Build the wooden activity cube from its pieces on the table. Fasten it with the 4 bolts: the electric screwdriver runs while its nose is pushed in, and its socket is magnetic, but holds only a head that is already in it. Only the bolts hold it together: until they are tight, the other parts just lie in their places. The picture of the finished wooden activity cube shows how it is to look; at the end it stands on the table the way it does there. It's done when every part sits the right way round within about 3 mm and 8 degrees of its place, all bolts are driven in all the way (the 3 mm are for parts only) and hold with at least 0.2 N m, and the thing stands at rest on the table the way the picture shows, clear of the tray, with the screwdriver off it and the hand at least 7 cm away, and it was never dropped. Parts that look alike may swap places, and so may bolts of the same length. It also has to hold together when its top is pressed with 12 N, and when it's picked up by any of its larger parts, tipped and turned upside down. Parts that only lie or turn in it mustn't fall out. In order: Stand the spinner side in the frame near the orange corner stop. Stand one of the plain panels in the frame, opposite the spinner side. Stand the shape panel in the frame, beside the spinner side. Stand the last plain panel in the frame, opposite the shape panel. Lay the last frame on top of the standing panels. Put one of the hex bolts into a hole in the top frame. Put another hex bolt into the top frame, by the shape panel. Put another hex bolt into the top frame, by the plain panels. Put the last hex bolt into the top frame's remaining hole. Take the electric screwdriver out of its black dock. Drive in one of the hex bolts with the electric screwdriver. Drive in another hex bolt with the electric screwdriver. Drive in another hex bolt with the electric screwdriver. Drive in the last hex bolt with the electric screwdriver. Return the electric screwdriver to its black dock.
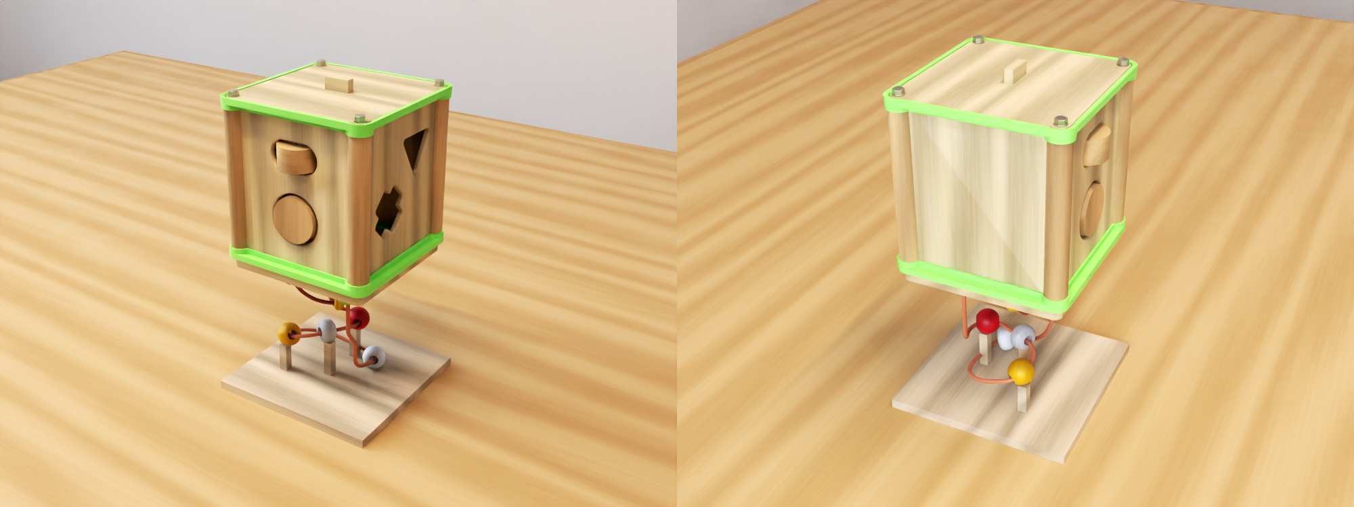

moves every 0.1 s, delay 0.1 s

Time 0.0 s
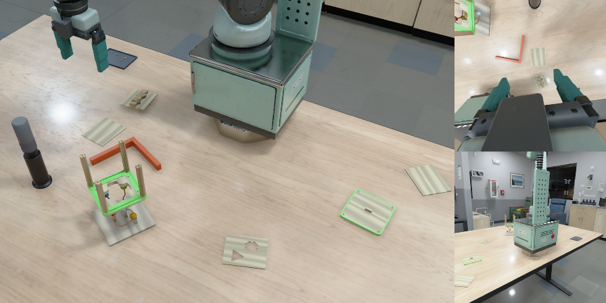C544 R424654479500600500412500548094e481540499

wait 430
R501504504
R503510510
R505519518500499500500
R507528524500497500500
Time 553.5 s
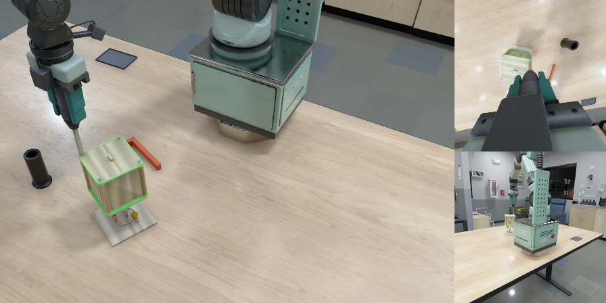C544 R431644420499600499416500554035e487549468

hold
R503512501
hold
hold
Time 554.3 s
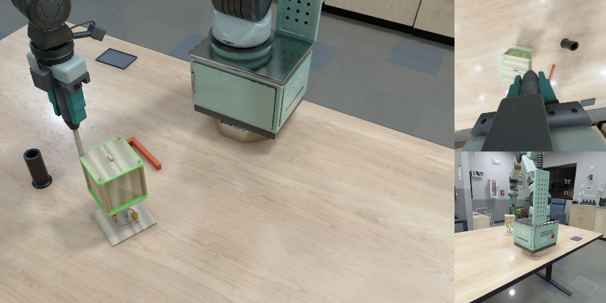C544 R431644420499600500416499554035e487549468

hold
hold
hold
hold
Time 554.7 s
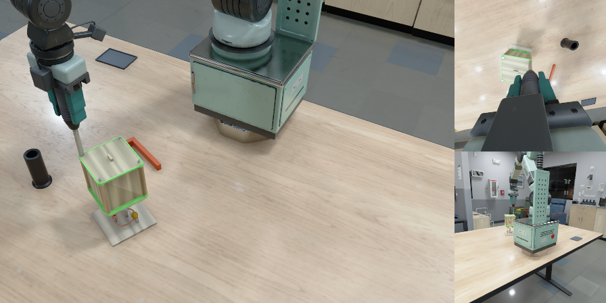C544 R431644420499600500416499554035e485548470

hold
hold
hold
hold
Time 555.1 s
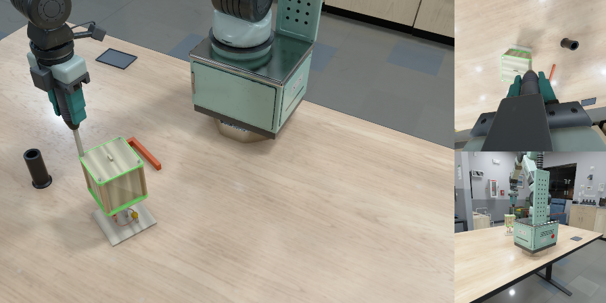C544 R431644420499600500416499554035e485548470

hold
hold
hold
hold
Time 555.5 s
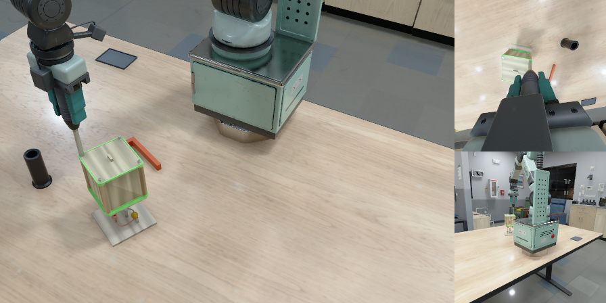C544 R431644420499600500416499554035e485548470

hold
hold
hold
hold
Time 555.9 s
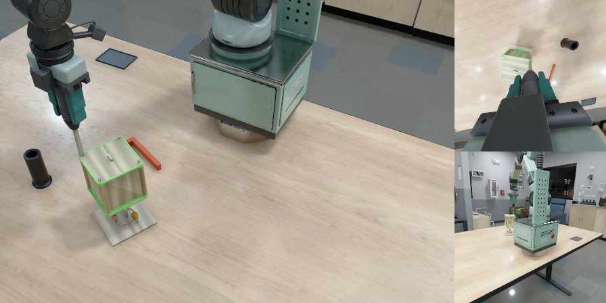C544 R431644420499600500416499554035e485548470

hold
hold
hold
hold
hold
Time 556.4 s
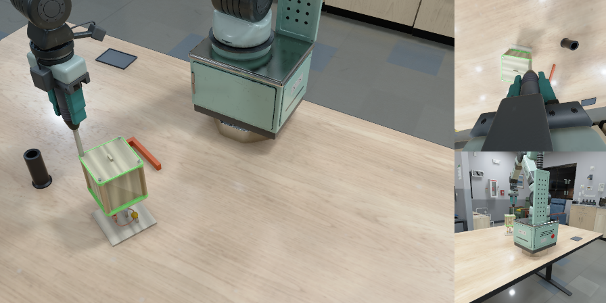C544 R431644420499600500416499554035e485548470

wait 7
R502510501
R500506501
R499502501
R499499500
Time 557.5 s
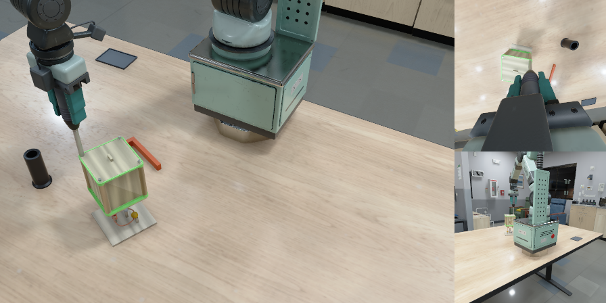C544 R431644420500600500416500554035e485548470

R500498500501500500500
R502499497504500503500
R505500494507500505500
R507501490511500508500
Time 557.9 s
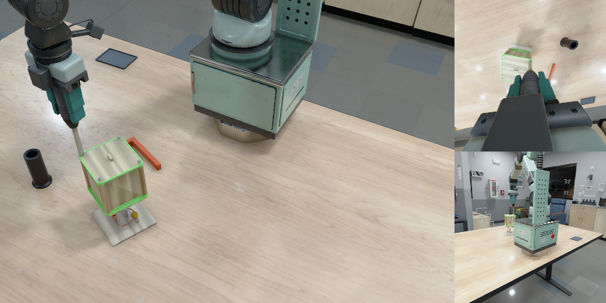C544 R431643420499600502416498554035e486549469

R509503488513500510500
R510504486514500511500
R510505486514500511500
R509506487514500511500
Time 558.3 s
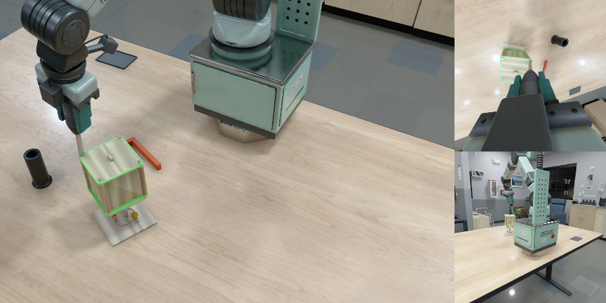C544 R435644414486597520418477552035e491553459

R507506489512500509500
R506506492510500507500
R505505493508500506500
R504500495504500504500
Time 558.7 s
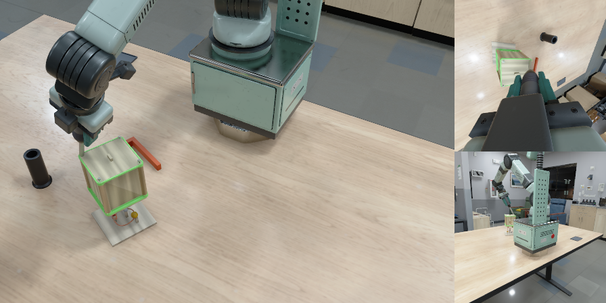C544 R438646410473588539422456545035e497561448

R504495496
R502494497
hold
hold
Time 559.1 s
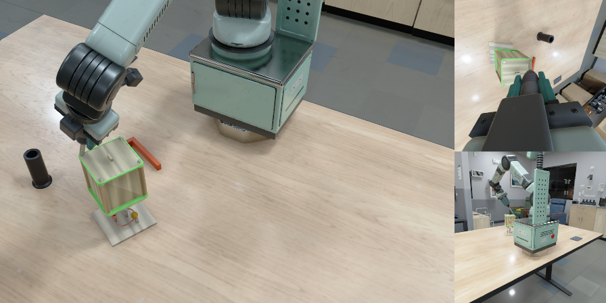C544 R439645408470586542424452544035e498562446

hold
hold
hold
hold
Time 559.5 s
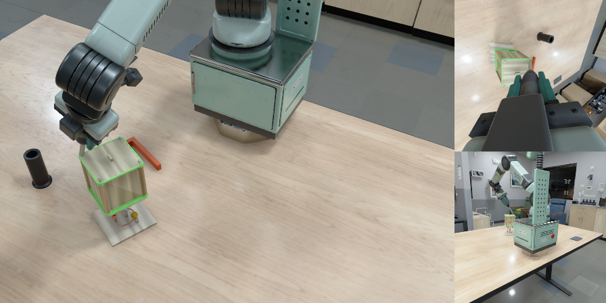C544 R439645408470586542424452544035e498562446

hold
hold
hold
hold
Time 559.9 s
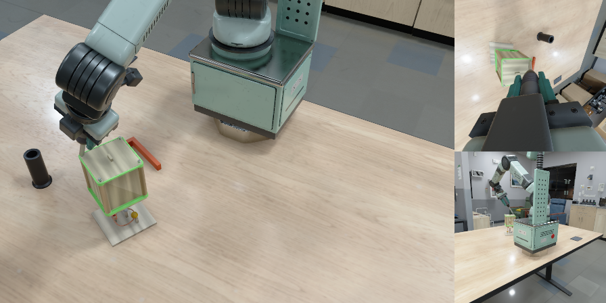C544 R439645408470586542424452544035e498562446

hold
hold
hold
hold
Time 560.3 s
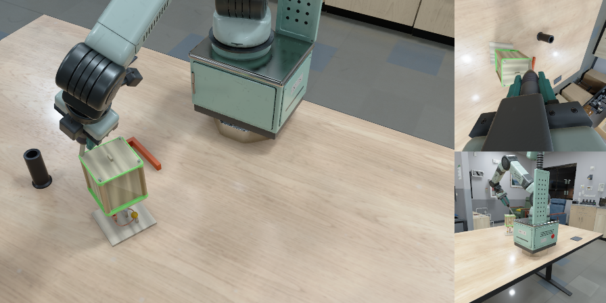C544 R439645408470586542424452544035e498562446

hold
hold
hold
hold
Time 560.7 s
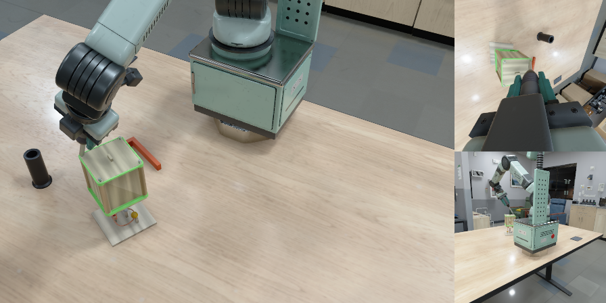C544 R439645408470586542424452544035e498562446

hold
hold
hold
hold
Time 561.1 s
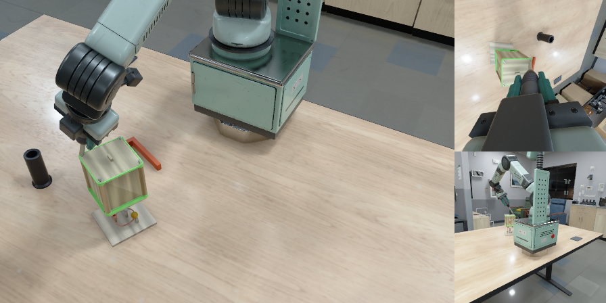C544 R439645408470586542424452544035e498562446

hold
hold
hold
hold
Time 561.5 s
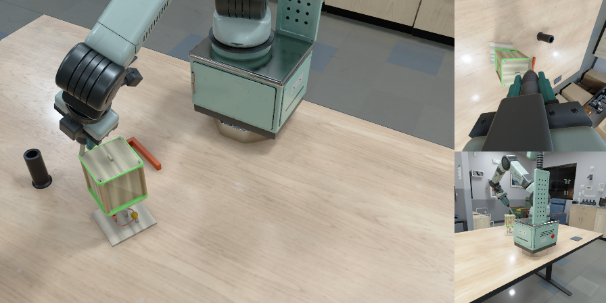C544 R439645408470586542424452544035e498562446

hold
hold
hold
hold
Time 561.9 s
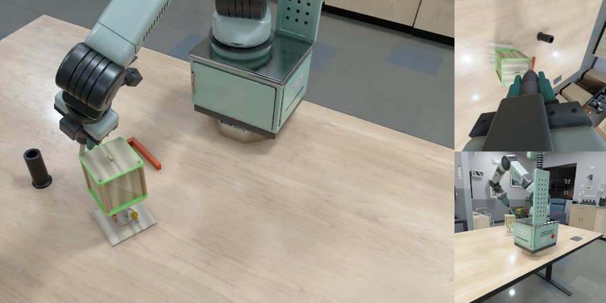C544 R439645408470586542424452544035e498562446

hold
hold
hold
hold
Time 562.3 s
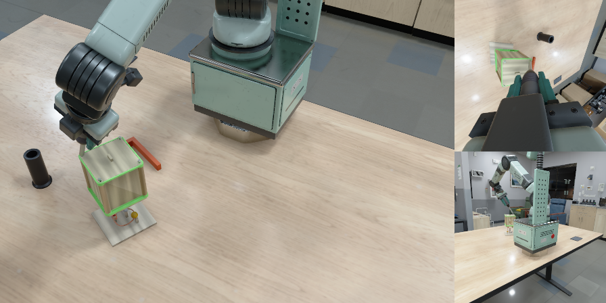C544 R439645408470586542424452544035e498562446

hold
hold
hold
hold
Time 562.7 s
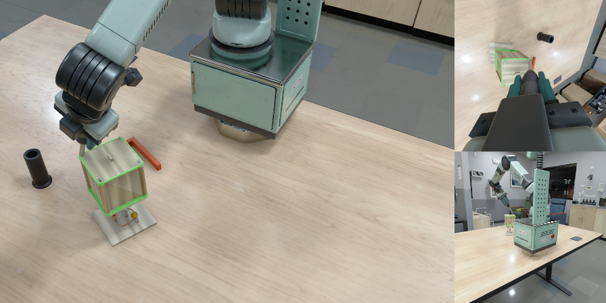C544 R439645408470586542424452544035e498562446

hold
hold
hold
hold
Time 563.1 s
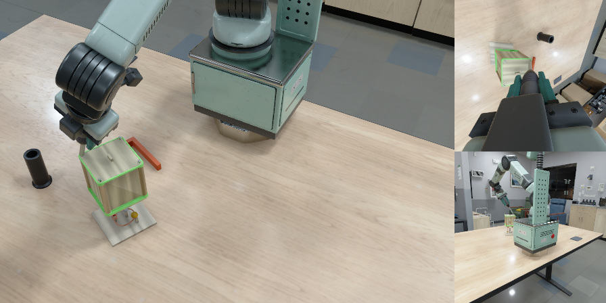C544 R439645408470586542424452544035e498562446

hold
hold
hold
hold
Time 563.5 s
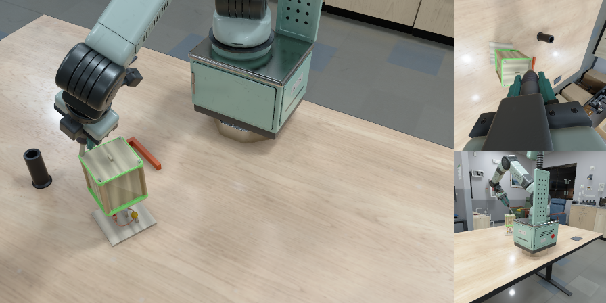C544 R439645408470586542424452544035e498562446

hold
hold
hold
hold
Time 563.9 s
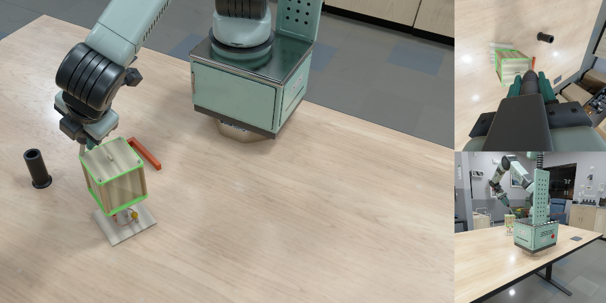C544 R439645408470586542424452544035e498562446

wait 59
R502497499499500499500
R503493497498500498500
R504490495495500496500
R504489494490500493500
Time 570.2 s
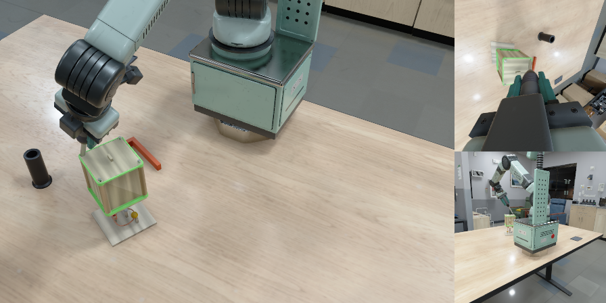C544 R440644407471587541423454545035e498561446

R503490494487500490500
R502490495486500489500
R503491495485500489500
R503493496485500489500
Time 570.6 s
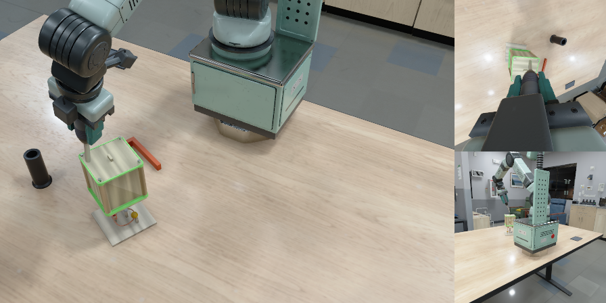C544 R441640405483595525419473551035e495556454

R503495497486500490500
R503496497489500492500
R502499497492500494500
R502504498496500496500
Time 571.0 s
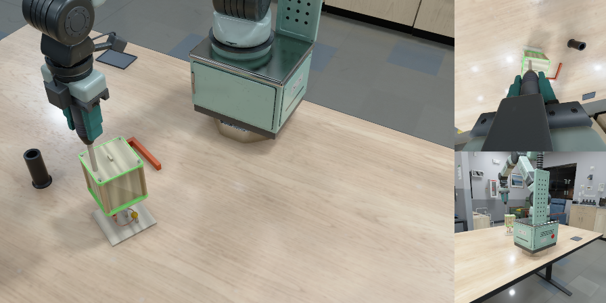C544 R443638403497600505416495554035e491551462

R503505498498500499500
hold
hold
hold
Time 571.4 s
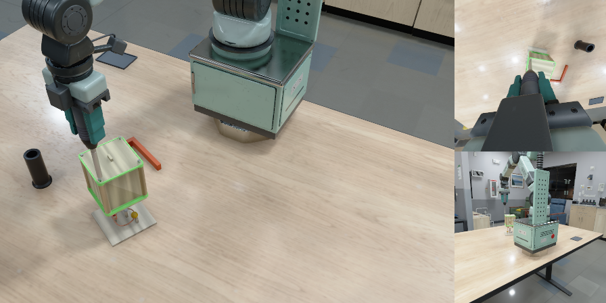C544 R444640402500600500416500555035e490551463

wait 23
R499501500
R499504500
R499506500
R500505500
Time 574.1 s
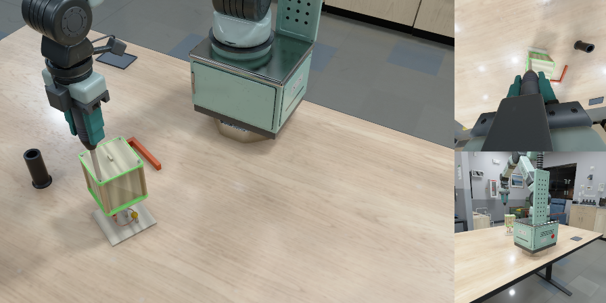C544 R443641402500600500416500555035e490551462

R500505500
R500508500
R500508500
R500508500
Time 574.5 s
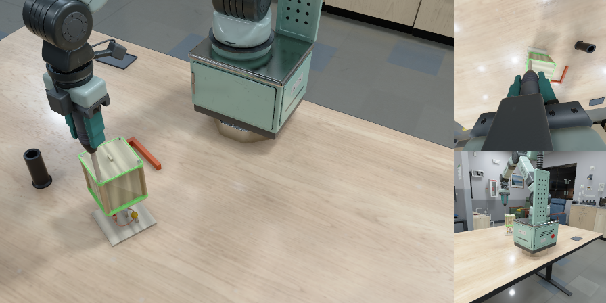C544 R443642402500600500416500555035e489552462

R501509500
R501511500
hold
R500510500
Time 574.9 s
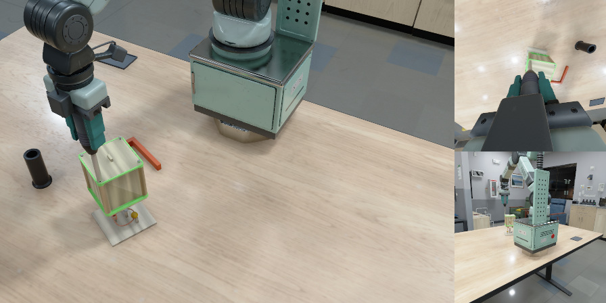C544 R443643402500600501416499555035e489552461

R500511500
hold
R501511500
hold
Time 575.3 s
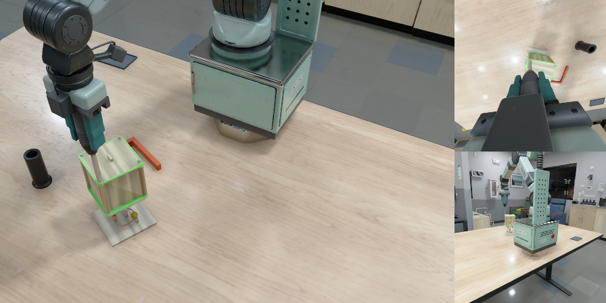C544 R443643402500600501416500555035e489552461

hold
hold
hold
Re494502500
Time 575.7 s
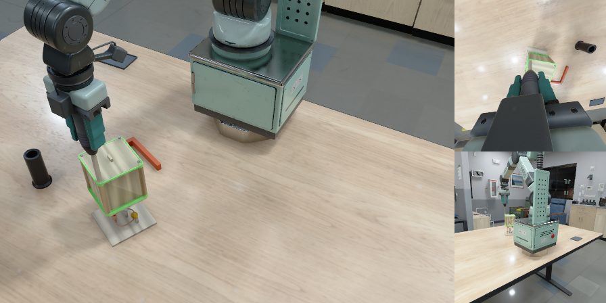C544 R443643402500600501416499555035e489552461

hold
R500511501
R501511503
R501511504
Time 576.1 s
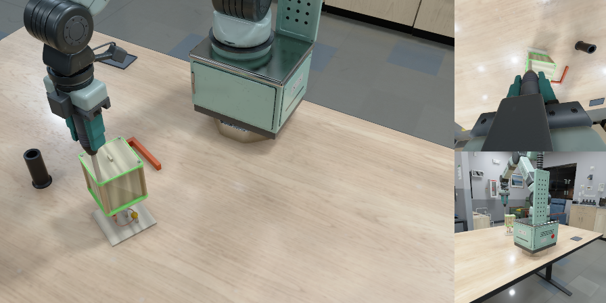C544 R443644402500600501416499554035e488552462

hold
R501512502
hold
hold
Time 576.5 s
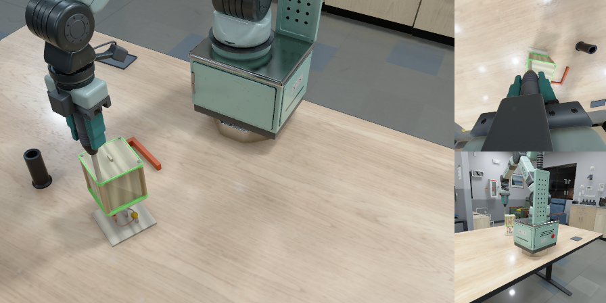C544 R443644403500600499416500554035e488551463

hold
hold
R501512502
hold
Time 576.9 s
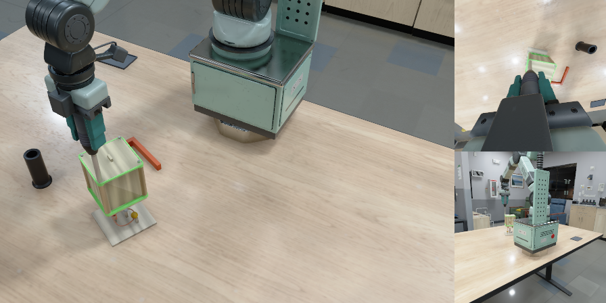C544 R443644403500600499416500554035e488551463

hold
hold
R501512502
hold
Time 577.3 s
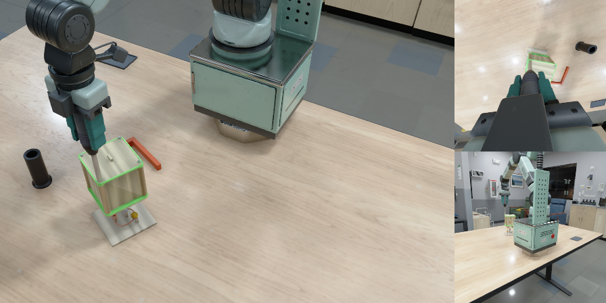C544 R443644403500600499416500554035e488551463

hold
R501512502
hold
hold
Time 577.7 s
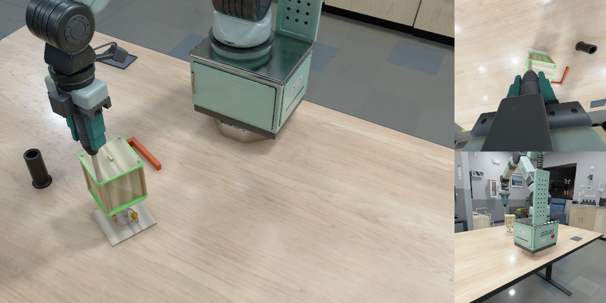C544 R443644403500600499416500554035e488551463

R501512502
hold
hold
hold
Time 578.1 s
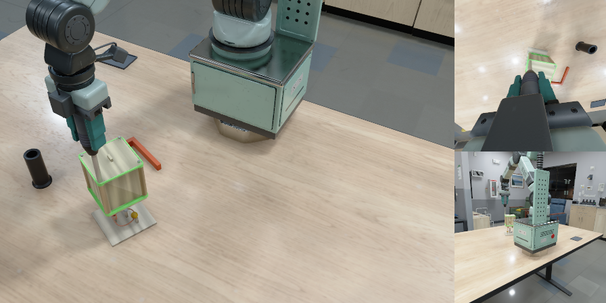C544 R443644403500600499416500554035e488551463

hold
hold
Re494503499
hold
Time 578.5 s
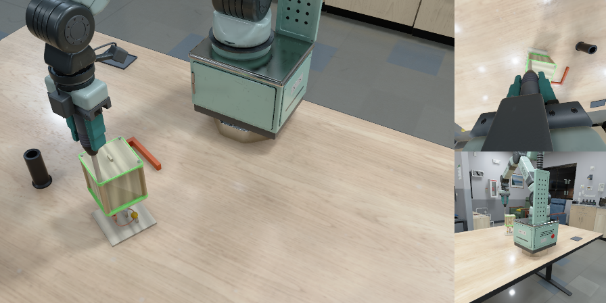C544 R443644403500600499416500554035e488551463

hold
hold
hold
hold
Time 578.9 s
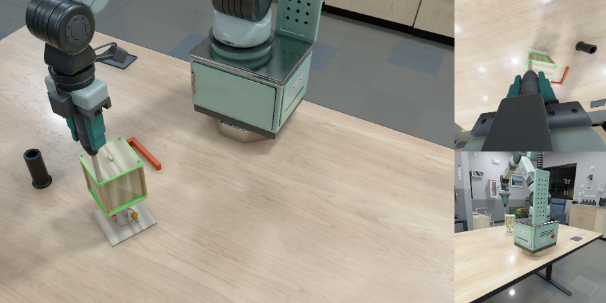C544 R443644403500600499416500554035e487551463

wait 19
R501511502
R501507500
R500503498
R500500498
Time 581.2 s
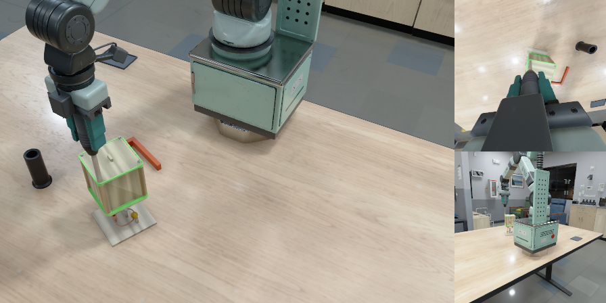C544 R443644403500600500416500555035e487551463

R501499499
R504500502497500503500
R507501505494500507500
R510502508491500511500
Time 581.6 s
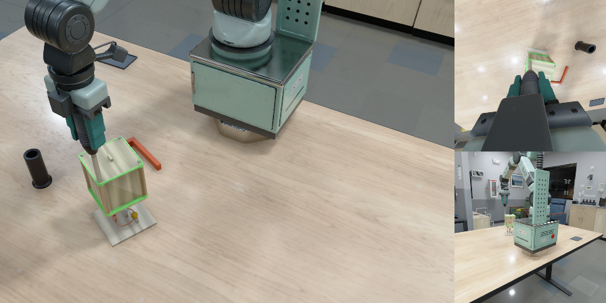C544 R444643402498600499416499554035e488551464

R512503509490500513500
R513503509490500514500
R513504509490500515500
R512505509490500514500
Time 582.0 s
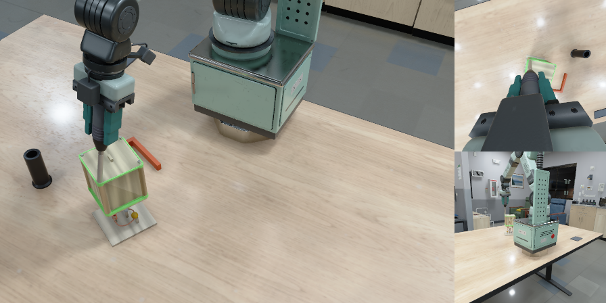C544 R449644406479597486417490555035e498543473

R512505509491500512500
R510505508493500509500
R509504506495500507500
R506498505497500503500
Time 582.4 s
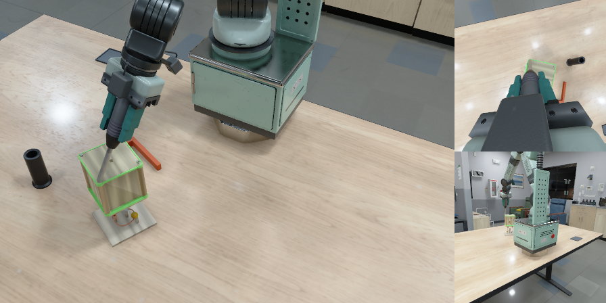C544 R454646410461588472420482557035e509540477

R504494504
hold
hold
R500498500
